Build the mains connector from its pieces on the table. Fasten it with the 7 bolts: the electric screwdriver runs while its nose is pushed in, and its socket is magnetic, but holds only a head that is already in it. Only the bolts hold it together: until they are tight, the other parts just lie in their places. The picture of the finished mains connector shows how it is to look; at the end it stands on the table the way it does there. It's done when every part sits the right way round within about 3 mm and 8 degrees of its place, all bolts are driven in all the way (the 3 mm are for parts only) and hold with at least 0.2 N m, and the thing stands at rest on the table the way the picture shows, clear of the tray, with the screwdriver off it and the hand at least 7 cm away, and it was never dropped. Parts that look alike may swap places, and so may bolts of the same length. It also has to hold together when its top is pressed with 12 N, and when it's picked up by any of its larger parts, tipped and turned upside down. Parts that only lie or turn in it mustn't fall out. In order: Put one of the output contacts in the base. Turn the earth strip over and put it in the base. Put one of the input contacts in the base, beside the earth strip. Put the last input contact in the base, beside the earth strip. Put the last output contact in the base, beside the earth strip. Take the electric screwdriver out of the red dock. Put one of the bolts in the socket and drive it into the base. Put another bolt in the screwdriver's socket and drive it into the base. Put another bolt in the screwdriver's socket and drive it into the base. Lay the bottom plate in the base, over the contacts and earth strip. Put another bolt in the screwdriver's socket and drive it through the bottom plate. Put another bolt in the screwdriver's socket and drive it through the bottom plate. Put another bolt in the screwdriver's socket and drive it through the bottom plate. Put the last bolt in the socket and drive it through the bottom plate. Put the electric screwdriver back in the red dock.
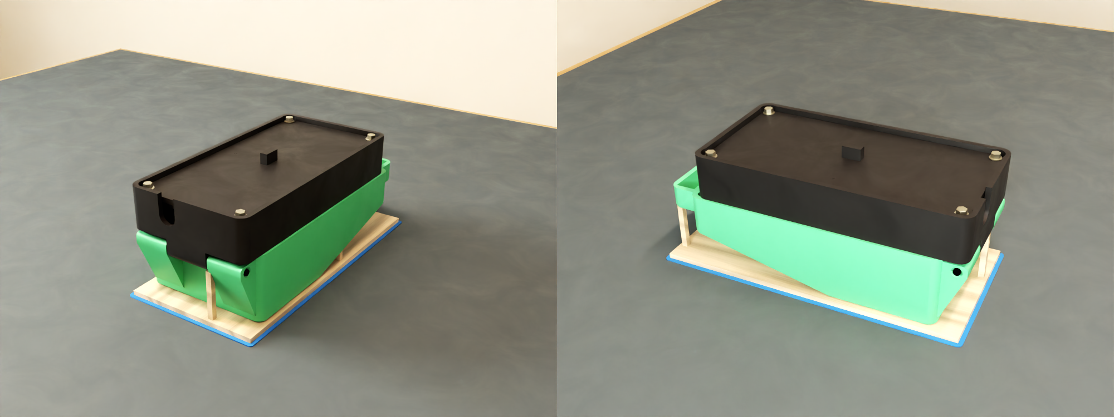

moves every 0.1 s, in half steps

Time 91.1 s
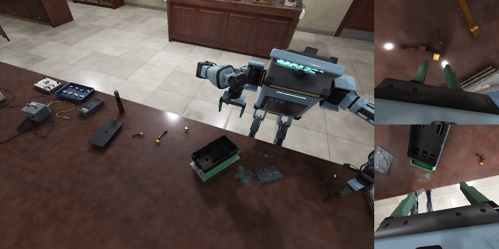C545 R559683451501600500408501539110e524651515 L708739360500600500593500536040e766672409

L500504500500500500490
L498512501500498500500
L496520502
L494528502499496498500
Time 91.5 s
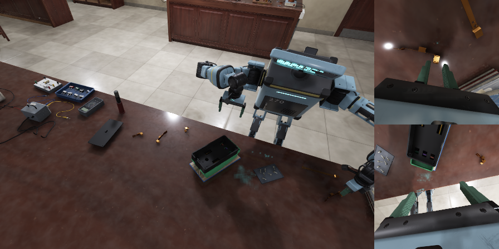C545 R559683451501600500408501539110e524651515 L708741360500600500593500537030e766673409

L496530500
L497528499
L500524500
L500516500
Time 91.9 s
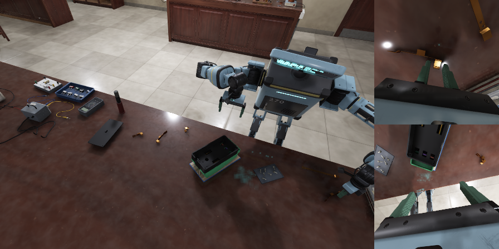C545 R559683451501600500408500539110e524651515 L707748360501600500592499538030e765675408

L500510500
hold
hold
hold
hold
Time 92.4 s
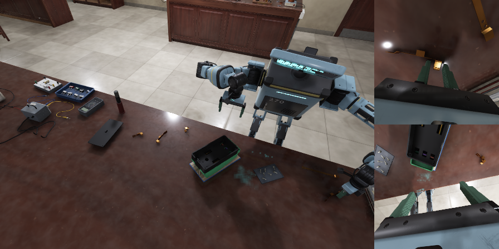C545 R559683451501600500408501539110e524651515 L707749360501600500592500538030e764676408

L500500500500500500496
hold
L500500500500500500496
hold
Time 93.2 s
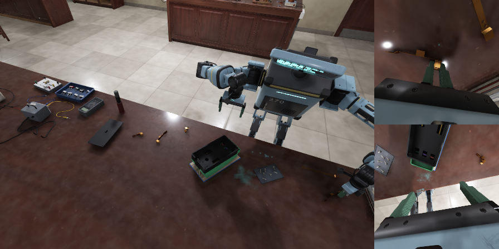C545 R559683451501600500408501539110e524651515 L707748360501600500592500538014e764676408

L498500501500500500496
hold
hold
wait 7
R500500500500500500460
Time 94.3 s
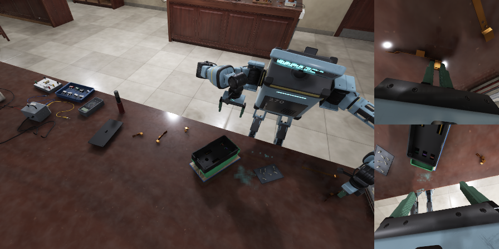C545 R559683451501600500408501539110e524651515 L707748360501600500592500538014e764676408

R505500496499504498460 L502496499
R510500492498510494460 L502488499
R521500487496520486460 L501472502501500502500
R531502481494532481461 L499454503
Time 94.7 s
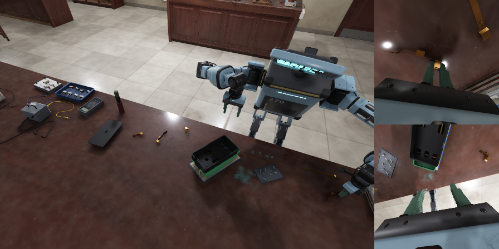C545 R561683449506600498412506547059e524652515 L707746360500600500592500538014e765675409

R537500476494538476500 L493438505501498502500
R542498471497542471500 L487428510503496503500
R542498471498542468500 L472434521505492507500
R541498474498540470500 L455446532507488512500
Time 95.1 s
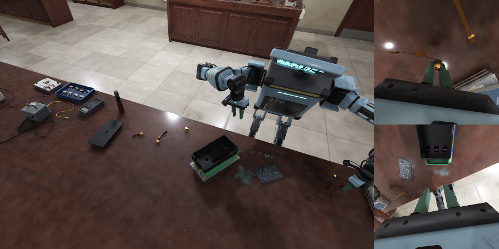C545 R570682443524597491433523570034e524653514 L704731363497600502591502541014e766671409

R539498475500540470500e498502501 L437456546510484518500e497486499
R542496471504542468500 L422462557512478523500
R542496471506540467500 L417468561515478524500
R541498474508536466500 L422472561516478522500
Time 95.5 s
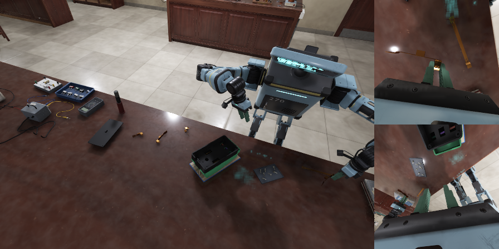C545 R579682437542589483464533587034e524654513 L688723375481598509583511555014e765669408

R539494475509536466500 L423468558516478522500e492496492
R541494474511538465500e499508498 L423468560516480522500
R543494473513536464500 L427464559517482519500e488498492
R544490471512534462500e501504497 L426460555517480521500
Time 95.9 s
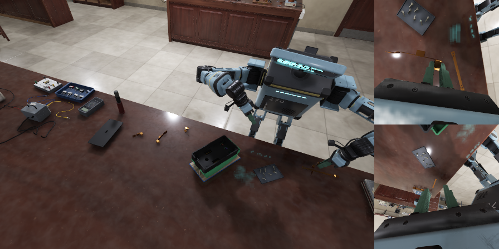C545 R588680431558578476499531595034e524657511 L672715388465592515571516568014e763667407

R540500472516532461500 L427472559519480520500e485510491
R539490473515530463500e500510494 L422462563519480520500
R539496475518528464500 L422464563522482521500
R541504474519526464500 L425472560521482519500
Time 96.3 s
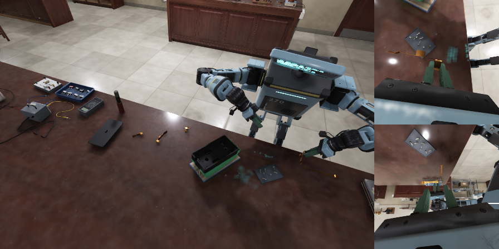C545 R597679425572563470527514595034e524660510 L655708401449583523558513580014e758669404

R543502473515520470500 L427466552521482519500
R543510478511512480500 L427468554523484519500e468500485
R543520480506506489500 L426466555523484519500
R543526480 L426464555523484519500
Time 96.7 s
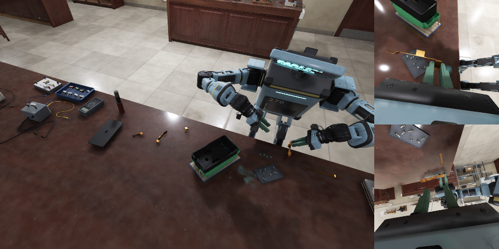C545 R606681420578553467539500592034e525662504 L639701413436571528545506589014e751669401

R542528482 L438470548519488514500
R539526484 L459480532513492510500
R531522487e510498476 L479488517507496506500
R523516493
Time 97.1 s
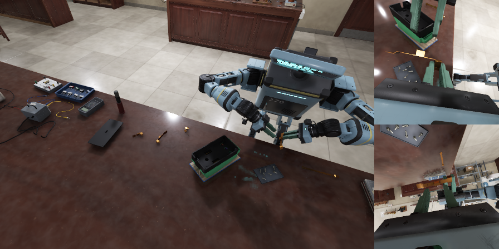C545 R614687416578553467539500592034e527663497 L629696421429563531539500592014e745670399

R514508496
L500504500
R500500500
R500500500
hold
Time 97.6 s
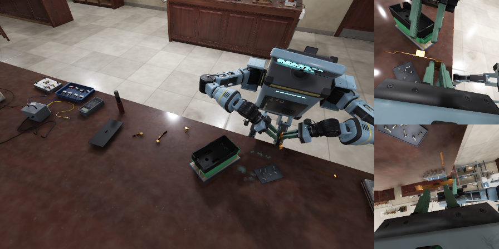C545 R616688416578553467539500592034e528663496 L629696421429563531539500592014e745669399

hold
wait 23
R502500499500500500496
R506502498
R509506496
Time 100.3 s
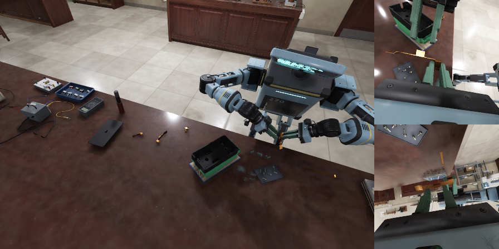C545 R617689415578553467539500592030e528663496 L629696421429563531539500592014e745669399

R515510494501500502500
R518512492
R518510492
R516510496501500502500
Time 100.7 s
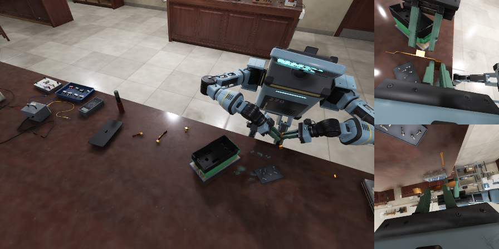C545 R620691414578554467539500592030e529663492 L629696421429563531539500592014e745669399

R511506495
R506504498
R502502499
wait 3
R500500500500500500470
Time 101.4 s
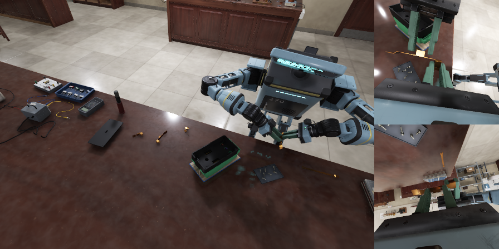C545 R622692413577554467539500592030e530663491 L629696421429563531539500592014e745669399

hold
hold
hold
hold
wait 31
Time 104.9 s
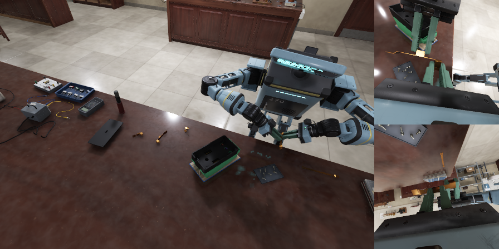C545 R622692413577554468539500592017e530663491 L629696421429563531539500592014e745669399

L500500500500500500516
hold
hold
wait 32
R500498500
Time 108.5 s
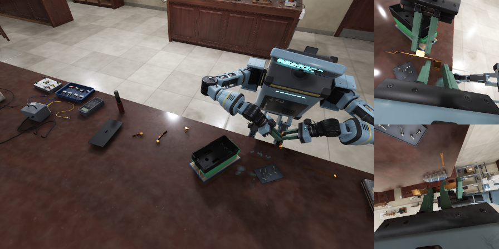C545 R622692413577554467539500592017e530663491 L629696421429563531539500592030e745669399

R494494502 L504496500
R484490504 L510492498
R474486506506504500500 L518484492
R466488508514510498500 L528476488
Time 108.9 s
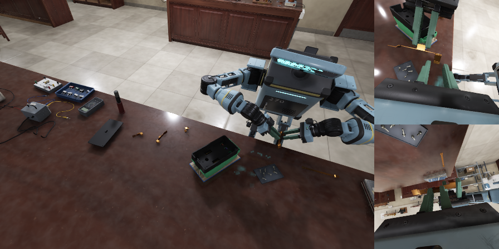C545 R618690414577555467540498592017e529662493 L631694421429563531539500592030e747669400

R465496504530520498500 L535470485
R463506500542528497500e498468512 L537468485
R464510498547534498500 L529472486e526492511
R466512497547536498500e502470504 L520482490
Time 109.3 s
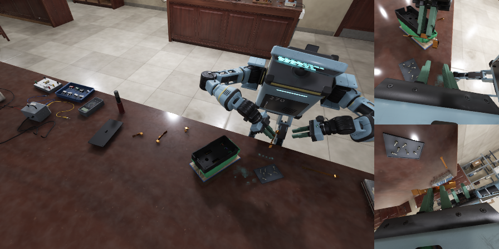C545 R611690415572562469556473578017e528657496 L638687417428563530539500592030e754666402

R464516498547538498500 L511494495
R465504495545540499500
R464516498545540499500
R466510497543540499500
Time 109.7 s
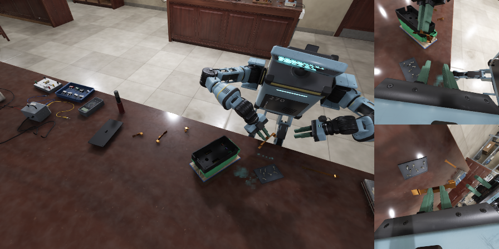C545 R603693414565571472574450545017e529652496 L640687417429563531539500592030e755666403

R464512498543544499500
R464514496544546501500e510468498
R463514494542548502500
R462510497539548501500
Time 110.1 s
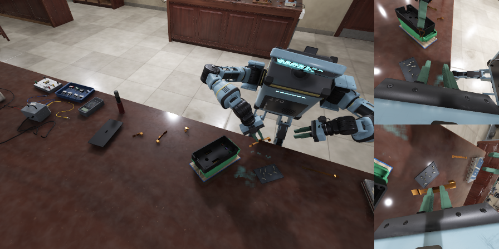C545 R596696413557578475581442505017e531646496 L640687417429563531539499592030e755667403

R464506496538548502500
R464514498536548502500
R464514498534548503500e513472495
R462512498534550503500
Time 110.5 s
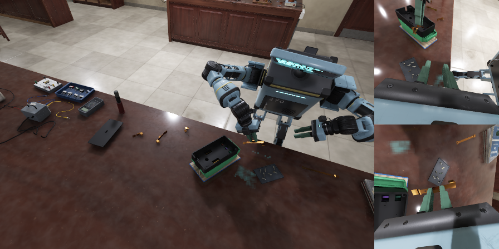C545 R588698413548585479575447461017e533641495 L640687417429563531539500592030e755667403

R464510496532552504500e508490492
R465510495530552505500
R464512496530552505500e507498491
R464508498528554505500e505500491 Le503496501
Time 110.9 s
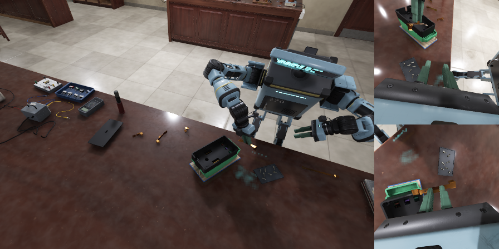C545 R579701412538591484549465420017e535639493 L640687417429563531539500592030e754667403

R465508495526554506500e502504490
R465508493525554507500e504504490
R462514497523556508500
R461512499521558509500e506496493
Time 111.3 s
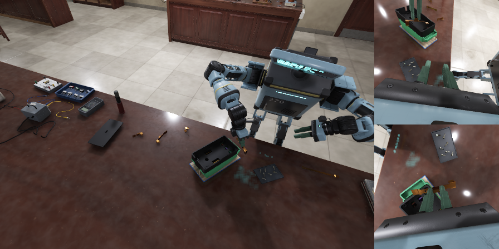C545 R571703411527595488513484402017e536639491 L640687417429563531539499592030e755667403

R462508498519560509500e505498491
R462512498519560509500
R464512498517558510500e504506488
R464508498515556511500
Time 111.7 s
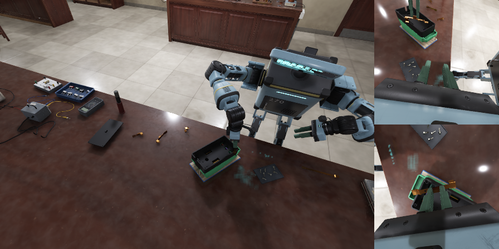C545 R563705411516598492469498405017e537639489 L640687417429563531539500592030e755666403

R462510498514558512500
R461508499512560512500
R464510498509556511500
R470514495509552511500e504510488
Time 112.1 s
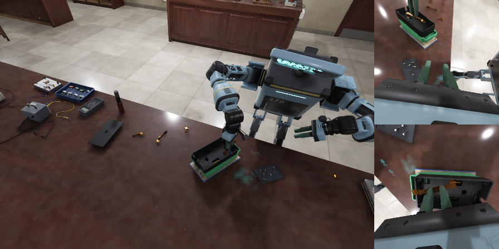C545 R555707410506600497432502427017e538638487 L640687417429563531539500592030e755666403

R477524497506540508500
R484536498502526506500
R492546501502514504500
R500546500
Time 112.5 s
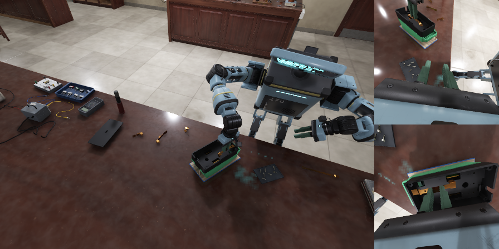C545 R551715410500600500417500444017e538641484 L640687417429563531539500592030e755666403

R502538499 L500500500
R500526500
R500512500
R501504502
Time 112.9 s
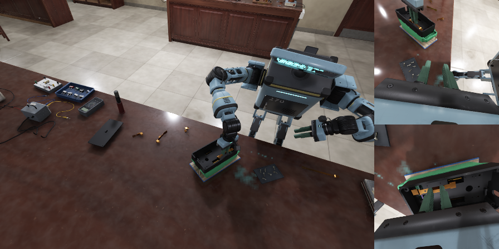C545 R551721410500600500417500444017e538644483 L640687417429563531539500592030e755666403

hold
hold
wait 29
R500502500
R498506501
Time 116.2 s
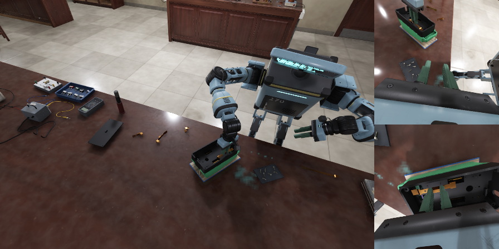C545 R551721410500600500417500444017e538644483 L640687417429563531539500592030e755666403

R498510501
R498510501
R500510500
R500510500
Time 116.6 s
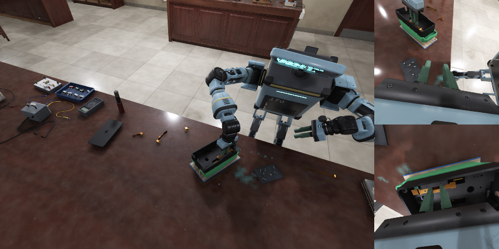C545 R551723410500600500417500444017e538645483 L640687417429563531539500592030e755666403

R500510500
R500512500
R500512500
R500512500
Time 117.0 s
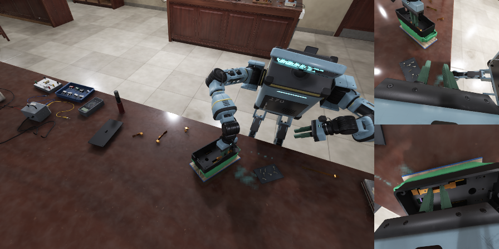C545 R551726410500600500417500444017e538646483 L640687417429563531539500592030e755666403

R500510500
R499510498501500502500
R499510498
R500510500
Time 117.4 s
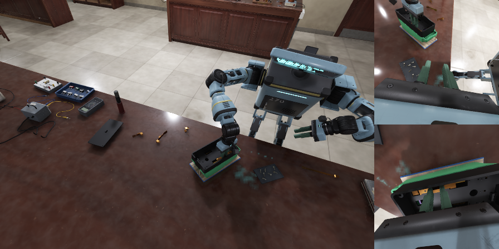C545 R551727410500600500417500444017e538647482 L640687417429563531539500592030e755666403

hold
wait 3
R500508500500498500500
R499506503500496500500
R499504503
